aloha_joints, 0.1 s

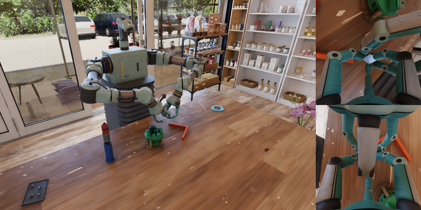R joints 86 31 -100 109 -100 52 -94, 449 22 849, -2 58 -81, 89 -35 -28, 39, tips 0 -28 147, 24 14 146, -24 14 147. L joints 85 40 -100 112 -102 55 -37, 447 40 842, 0 -56 -83, -2 -83 56, 21, tips 0 20 131, 16 -8 131, -16 -8 131. Torso joints 303. Base. Camera 1253 -606 1460, -72 52 -46, 59 81 -1
[1.476, 0.690, -1.738, 1.961, -1.773, 0.959, -0.648, 0.15, 0.000, 0.020, 0.131, 0.016, -0.008, 0.131, -0.016, -0.008, 0.131, 1.498, 0.536, -1.749, 1.895, -1.749, 0.913, -1.641, 0.28, 0.000, -0.028, 0.147, 0.024, 0.014, 0.146, -0.024, 0.014, 0.147, 0.303, 0.000, 0.000, 0.000]

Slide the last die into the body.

[1.476, 0.690, -1.738, 1.961, -1.773, 0.959, -0.648, 0.05, 0.000, 0.007, 0.123, 0.005, -0.001, 0.124, -0.003, 0.001, 0.121, 1.494, 0.528, -1.750, 1.891, -1.757, 0.909, -1.632, 0.28, 0.000, -0.028, 0.147, 0.024, 0.014, 0.147, -0.024, 0.014, 0.147, 0.303, 0.000, 0.000, 0.000]
